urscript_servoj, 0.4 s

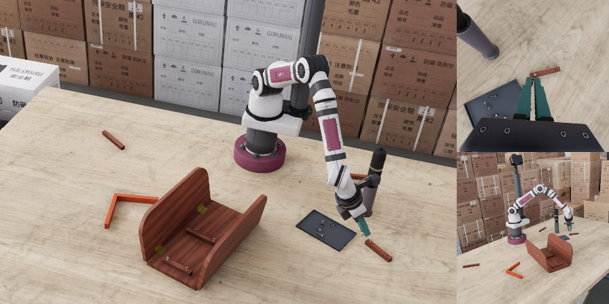R joints -35 49 89 26 56 46, 310 360 62, -26 42 -87, 83 55 2, 6. Camera 1606 226 1195, -79 -16 -59, -25 97 7
servoj([-0.6054, 0.8589, 1.5594, 0.4595, 0.9799, 0.7991])
rq_move(236)

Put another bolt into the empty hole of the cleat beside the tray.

servoj([-0.4786, 1.1443, 1.2686, 0.7155, 1.4216, 0.3541])
rq_move(255)
